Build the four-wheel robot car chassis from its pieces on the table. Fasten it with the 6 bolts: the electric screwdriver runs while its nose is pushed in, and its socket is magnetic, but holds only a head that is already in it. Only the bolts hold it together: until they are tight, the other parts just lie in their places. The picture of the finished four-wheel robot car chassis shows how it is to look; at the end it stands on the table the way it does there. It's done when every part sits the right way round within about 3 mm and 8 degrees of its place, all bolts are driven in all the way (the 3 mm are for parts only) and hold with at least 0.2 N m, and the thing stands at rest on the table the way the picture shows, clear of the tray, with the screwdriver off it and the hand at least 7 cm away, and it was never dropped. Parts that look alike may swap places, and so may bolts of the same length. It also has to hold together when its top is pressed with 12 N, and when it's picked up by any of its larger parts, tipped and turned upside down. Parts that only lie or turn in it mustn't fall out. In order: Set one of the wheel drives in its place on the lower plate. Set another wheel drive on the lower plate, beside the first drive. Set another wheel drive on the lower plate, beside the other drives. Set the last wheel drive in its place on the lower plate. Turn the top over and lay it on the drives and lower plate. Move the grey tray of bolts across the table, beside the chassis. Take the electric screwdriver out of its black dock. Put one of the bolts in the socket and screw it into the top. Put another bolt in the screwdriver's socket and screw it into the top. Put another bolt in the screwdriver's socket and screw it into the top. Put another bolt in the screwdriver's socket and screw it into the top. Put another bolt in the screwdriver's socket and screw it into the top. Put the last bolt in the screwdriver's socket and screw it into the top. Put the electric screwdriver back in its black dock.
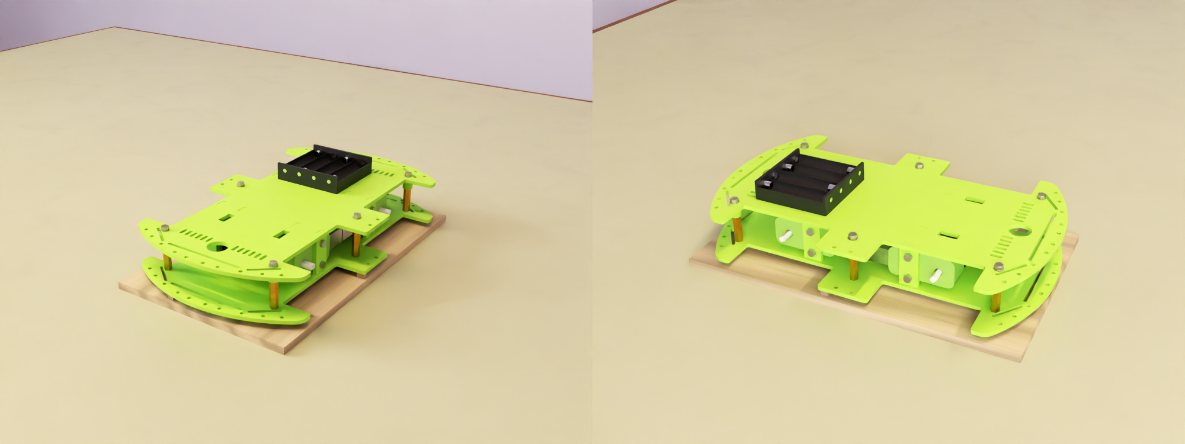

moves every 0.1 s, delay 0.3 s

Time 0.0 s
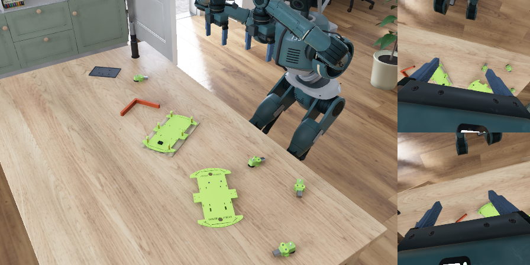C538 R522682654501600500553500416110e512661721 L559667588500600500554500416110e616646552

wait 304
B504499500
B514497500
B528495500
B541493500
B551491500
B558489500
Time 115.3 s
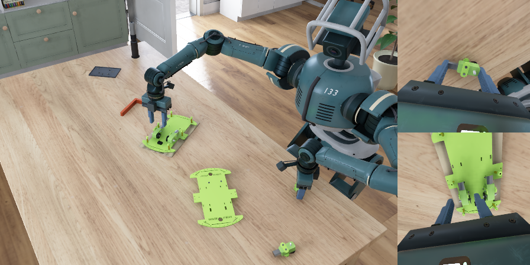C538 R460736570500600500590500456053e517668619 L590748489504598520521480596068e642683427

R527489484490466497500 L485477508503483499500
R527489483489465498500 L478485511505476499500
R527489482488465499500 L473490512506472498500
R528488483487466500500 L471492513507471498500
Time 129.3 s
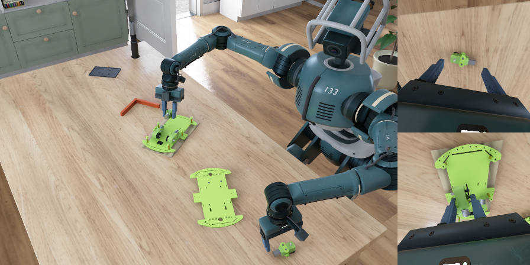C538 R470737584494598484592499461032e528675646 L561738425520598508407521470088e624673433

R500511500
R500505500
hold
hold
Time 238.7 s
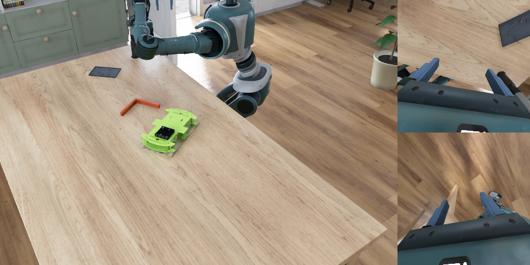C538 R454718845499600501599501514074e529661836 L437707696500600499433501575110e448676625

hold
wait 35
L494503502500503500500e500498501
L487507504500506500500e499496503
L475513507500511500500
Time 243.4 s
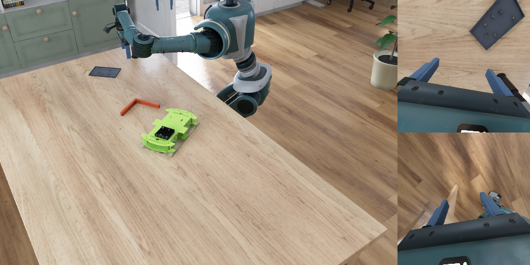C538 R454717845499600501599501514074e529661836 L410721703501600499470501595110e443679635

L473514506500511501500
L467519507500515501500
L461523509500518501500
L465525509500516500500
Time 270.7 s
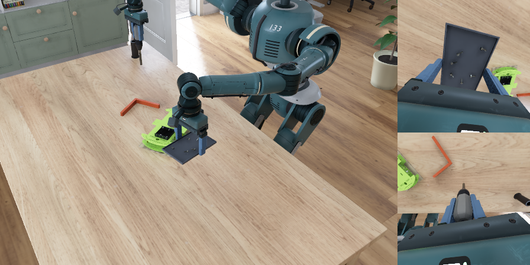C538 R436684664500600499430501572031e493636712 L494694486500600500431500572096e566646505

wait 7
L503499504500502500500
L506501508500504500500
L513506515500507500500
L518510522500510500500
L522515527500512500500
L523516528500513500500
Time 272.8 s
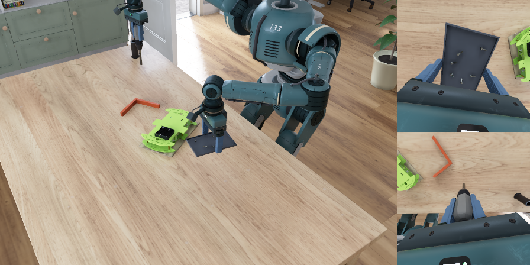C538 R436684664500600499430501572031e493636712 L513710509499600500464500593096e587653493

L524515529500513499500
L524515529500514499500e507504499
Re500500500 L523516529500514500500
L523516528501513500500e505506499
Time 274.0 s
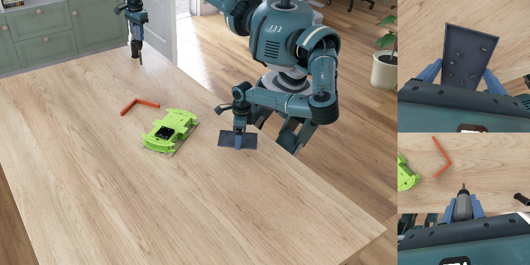C538 R436684664500600499430501572031e493637712 L540735541500600500517501598096e595664492

L500515500
L500508500
L500503500
L500501500
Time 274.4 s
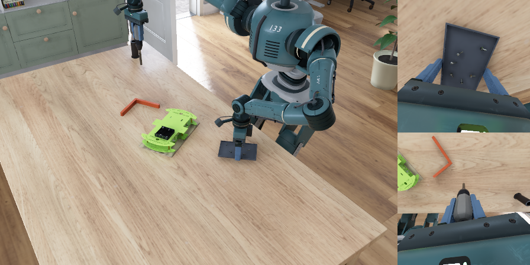C538 R436684664500600499430501572031e493637712 L541749541500600500518500598096e593671493

hold
L501500500500500500500
hold
hold
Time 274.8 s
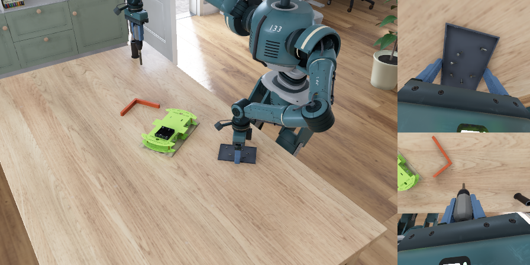C538 R436684664500600499430501572031e493637712 L541752541500600500518500598096e593672494

hold
hold
hold
hold
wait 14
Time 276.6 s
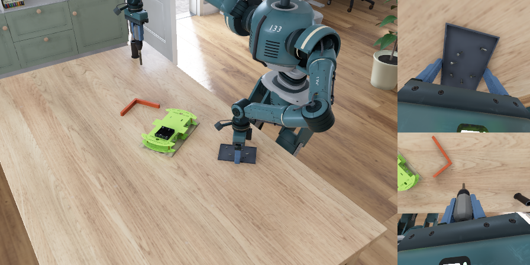C538 R436684664500600499430501572031e493637712 L541752541500600500518500598096e593672494

hold
hold
hold
hold
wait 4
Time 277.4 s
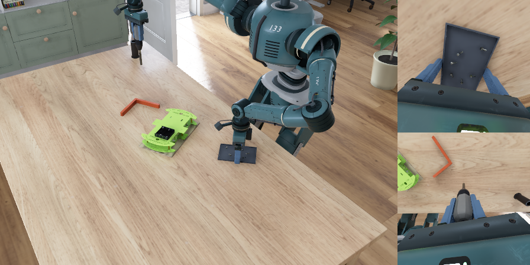C538 R436684664500600499430501572031e493637712 L541752541500600500518500598096e593672494

hold
hold
hold
hold
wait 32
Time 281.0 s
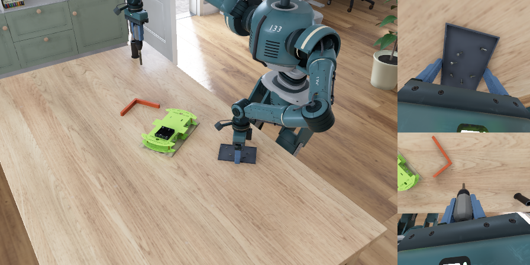C538 R436684664500600499430501572031e493637712 L541752541500600500518500598096e593672494

hold
hold
hold
hold
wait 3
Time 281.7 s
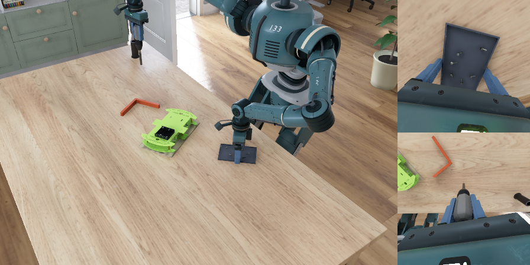C538 R436684664500600499430501572031e493637712 L541752541500600500518500598096e593672494

hold
hold
hold
hold
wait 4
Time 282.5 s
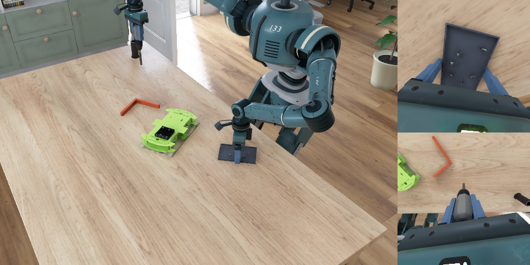C538 R436684664500600499430501572031e493637712 L541752541500600500518500598096e593672494

hold
hold
L500502501500500500514
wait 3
R501498498 L500498498
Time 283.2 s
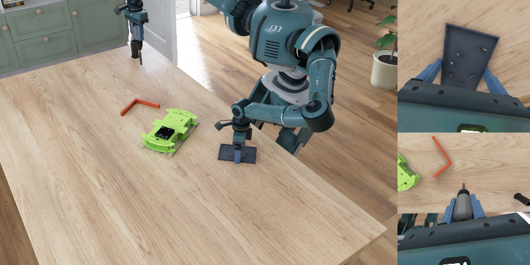C538 R436684664500600499430501572031e493637712 L541752541500600500518500598097e593672494

R504497494499501499500 L500490498
R510497486498504499500 L500480499500503500460
R519498475497508498500 L501474500500509500460
R526500466495510496500e498495496 L501477500500518500460
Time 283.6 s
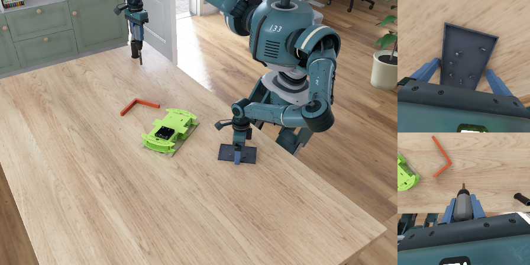C538 R436684664500600499430501572031e493637712 L541752542500600500518500598110e593672494

R529501460494512495500 L502487500500529500460
R530500458494512495500 L502495499500536500460e500490499
R531500457495512494500 L502498499500538500460
R531500457495513494500 L502499499500539500460
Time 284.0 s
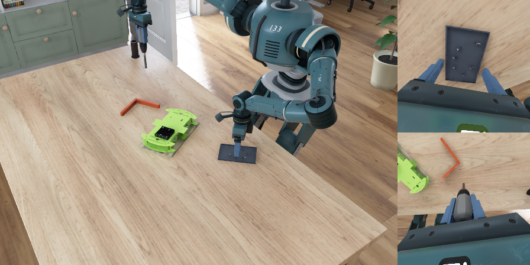C538 R443684654503600494438506578031e492636711 L541743541500600500531500595086e594667492

R529502456495513494500 L503500499500540500460
R529502456494513494500 L503500500500540500460
R530502456494513493500e494491482 L503500500500540499500e499493499
R531502457495512493500 L503499500500539500500
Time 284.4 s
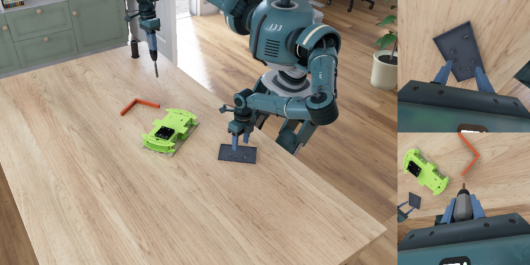C538 R456684635509599485455517587031e490633707 L542742541500600500577501564050e594664492

R530503456496512493500 L502499500500539500500
R531503456496512492500 L503499499500540500500
R530503457495512492500 L503500499500540499500e499492500
R530503457495512492500 L503500500500540500500
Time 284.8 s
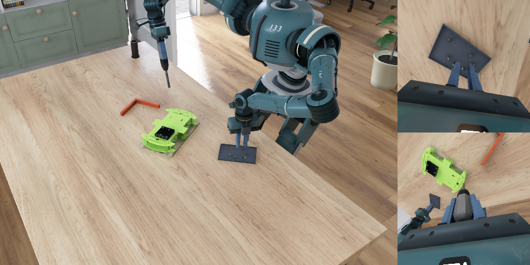C538 R468686616514596476474527593031e487630699 L543741541500600500599500511014e594662492

R530502457496512492500 L502500500500540500500
R530502458497512491500 L503501500500540500500
R528500459496511491500 L503499500500539500500
R524500465496509493500 L503499500500539500500
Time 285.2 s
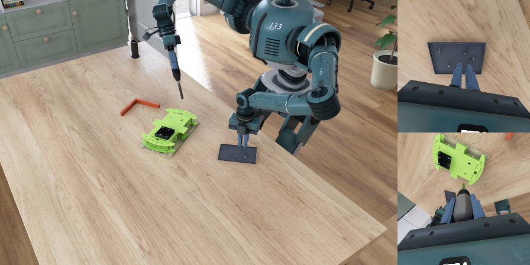C538 R481687597520592467494535594031e483626689 L544741541500600500589500454010e594659492

R517499475498507495500 L503500500500540500500
R509499485499504497500e503498488 L502504499500534500500
L502511499500526500500e495499501
L502514500500516499500
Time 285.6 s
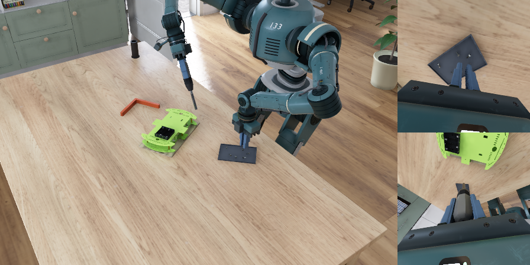C538 R493688580525588459513539591031e480625676 L546741541500600500549500413010e595657491

L501512501
L501510501500501500500
hold
L500501500
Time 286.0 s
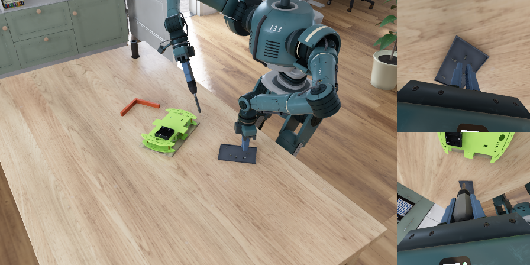C538 R495688577526587458517539591031e481624673 L546745541500600500511500401010e593657492

hold
hold
hold
hold
hold
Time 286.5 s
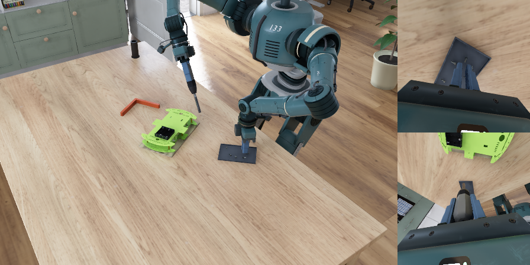C538 R495688577526587458517539591031e481624673 L547747541500600500510500401010e593658492

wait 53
L500501500
L500502499500501500500
L501504499500502500500
L503506500500502500500
L503508500500502500500
L502508500
L500507500
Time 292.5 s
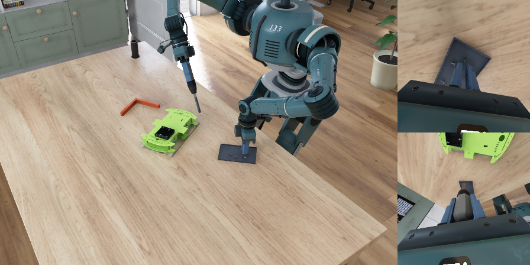C538 R495688577526587458517539591031e481624673 L547749541500600500508500400010e593659492

L500505500
hold
L500503500
L500503500500500500490
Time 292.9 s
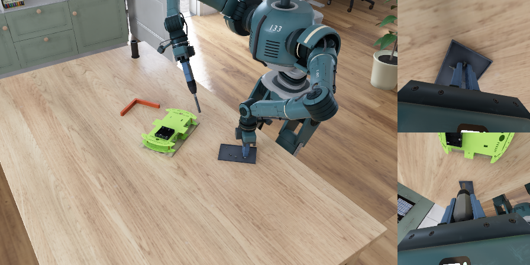C538 R495688577526587458517539591031e481624673 L547752541500600500507500400010e592660492

hold
hold
hold
hold
hold
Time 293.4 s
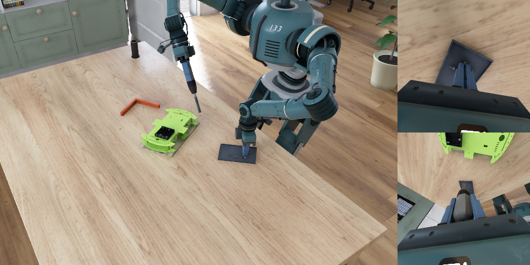C538 R495688577526587458517539590031e481624673 L547752541500600500507500400002e592661492

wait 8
L501502499
L502501499
L504500499
L506500500
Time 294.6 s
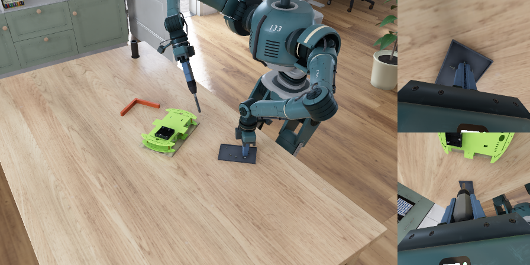C538 R495688577526587458517539590031e481624673 L547752541500600500507500400002e592661492

L506499501
L505499501
hold
hold
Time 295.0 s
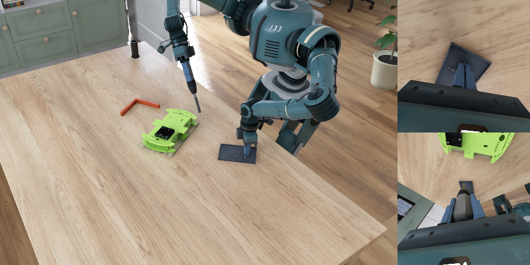C538 R495688577526587458517539591031e481624673 L549752541500600500507500400002e593661492

hold
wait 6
L500500500500500500514
L500500500500500500508
hold
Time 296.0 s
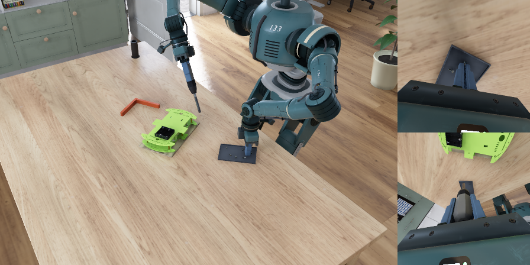C538 R495688577526587458517539591031e481624673 L550751541500600500507500400002e594660492

L499497500
L498492499
L497489499
L497490500
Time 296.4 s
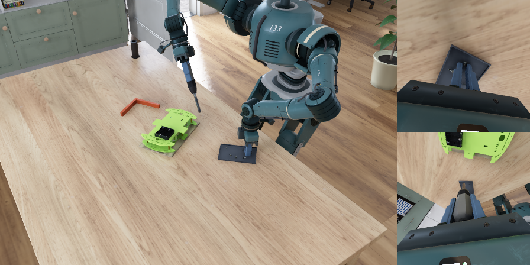C538 R495688577526587458517539591031e481624673 L550751541500600500507500400010e594660492

L498494500
L499497500
hold
hold
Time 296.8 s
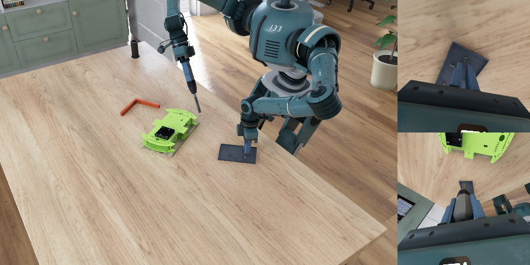C538 R495688577526587458517539591031e481624673 L549747541500600500507500400010e595659491

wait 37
L500501500
L500502500
L501504500
L503506501500499500500
L503508501
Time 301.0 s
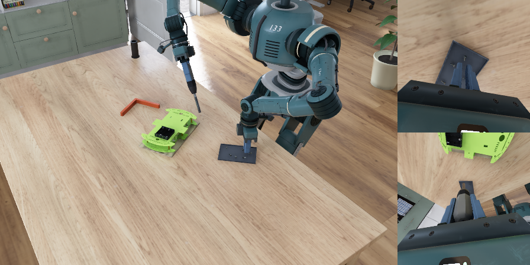C538 R495688577526587458517539591031e481624673 L548747541500600500507500400010e594658491

L503508501500499500500
L502508500
L501506499500499500500
L500504499
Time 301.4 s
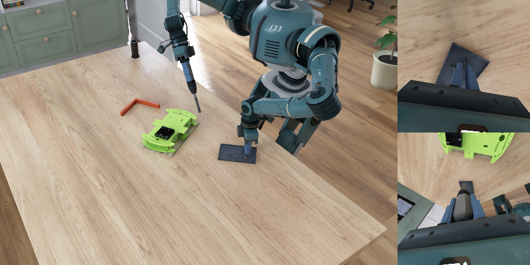C538 R495688577526587458517539591031e481624673 L549749541500600500507500400010e594660492

L500503500
L500503500500500500490
hold
hold
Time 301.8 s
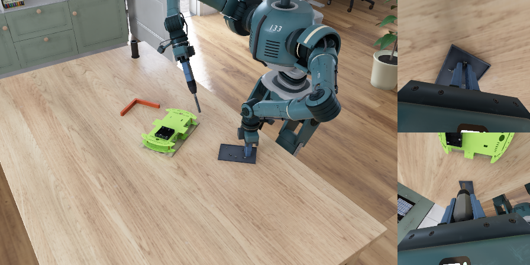C538 R495688577526587458517539590031e481624673 L550752541500600500509500400010e594661492

L500503499
hold
hold
hold
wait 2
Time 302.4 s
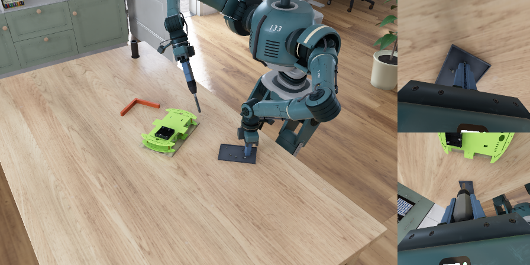C538 R495688577526587458517539590031e481624673 L550752541500600500509500400002e594661492

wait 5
L500502499
L501502499
L502501497
L504500495
L504500494
L503500495
hold
hold
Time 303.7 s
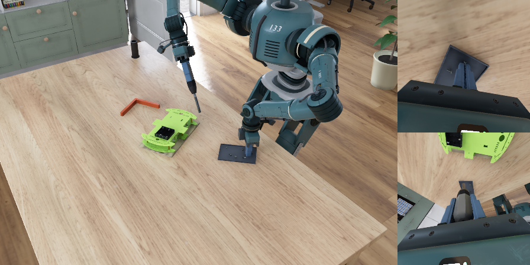C538 R495688577526587458517539591031e481624673 L551752540500600500509500400002e595661491

hold
L500500500
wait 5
L500500500500500500515
L500500500500500500508
hold
hold
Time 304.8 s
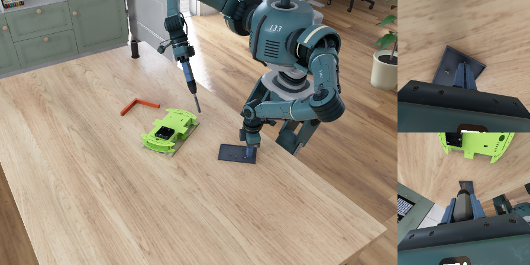C538 R495688577526587458517539591031e481624673 L551752539500600500509500400002e597661491

L500498500
L499495500
L497491500
L496489500
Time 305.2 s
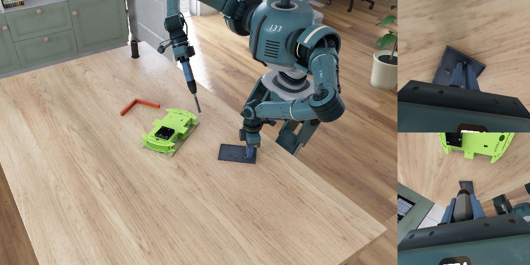C538 R495688577526587458517539591031e481624673 L551752539500600500509500400010e597661491

L496491500
L498496500
hold
hold
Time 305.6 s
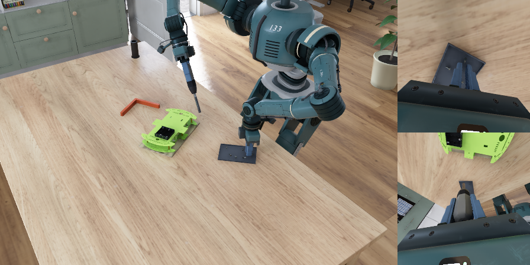C538 R495688577526587458517539591031e481624673 L550748539500600500509500400010e597659491

L500500500
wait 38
L501501500
L502503500
L504506500
L504507500
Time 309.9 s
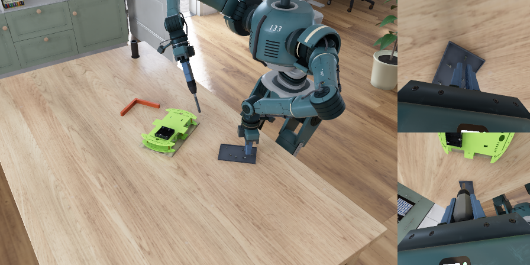C538 R495688577526587458517539591031e481624673 L549747538500600500509500400010e597658491

L503508500
L502508500
L502506501
L501504501
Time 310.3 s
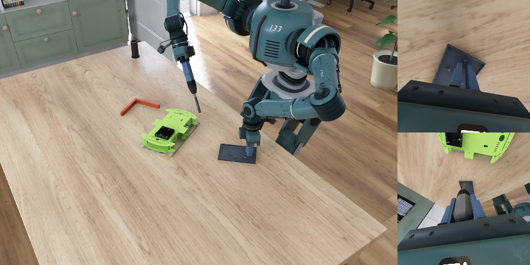C538 R495688577526587458517539591031e481624673 L551750538500600500509500400010e597660491

hold
L500503500
L500503500501500500491
hold
hold
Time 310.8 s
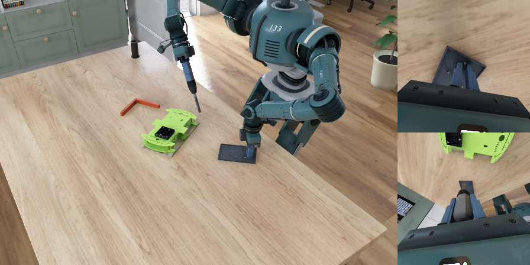C538 R495688577526587458517539590031e481624673 L551752539500600500509500400009e597661491

hold
hold
hold
hold
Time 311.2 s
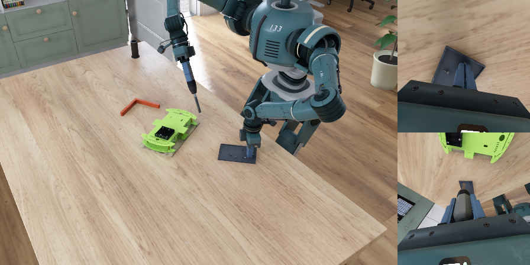C538 R495688577526587458517539591031e481624673 L551752538500600500509500400002e598661491

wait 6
L500502501
L499501501
L498500498
L497500496
L497500494e499495500
L498500495
L498500497
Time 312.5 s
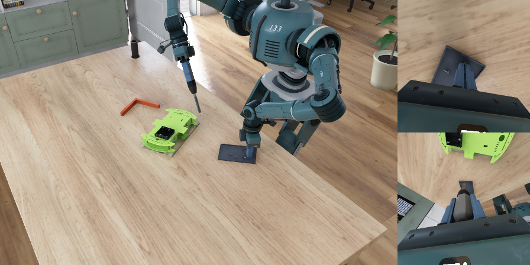C538 R495688577526587458517539591031e481624673 L551751538500600501509501400002e598661491

hold
hold
hold
hold
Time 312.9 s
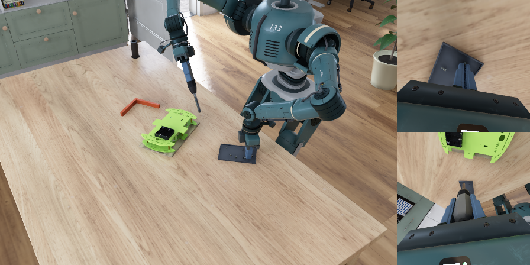C538 R495688577526587458517539590031e481624673 L550752536500600501509501400002e597659491

hold
hold
hold
hold
hold
L500500500500500500514
L500500500500500500508
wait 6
